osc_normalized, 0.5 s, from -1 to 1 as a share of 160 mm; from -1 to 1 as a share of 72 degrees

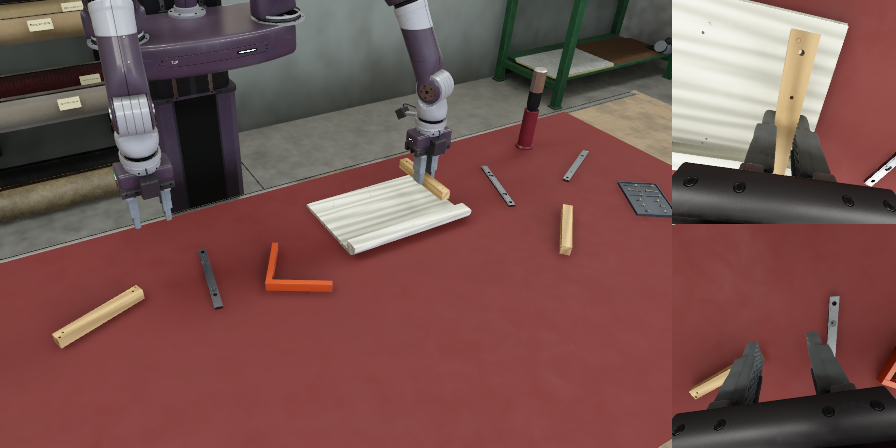R 427 -247 902, -14 1 -99, 0 100 1, 48. L 452 379 831, -2 0 -100, -1 100 0, 20. Base. Camera 1404 -386 1543, -71 40 -58, 48 88 1

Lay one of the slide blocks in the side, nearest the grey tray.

[0.000, 0.000, 0.000, 0.000, 0.000, 0.000, -0.02, 0.002, -0.007, -0.110, 0.003, -0.009, -0.007, 1.00, 0.000, 0.000, 0.000]
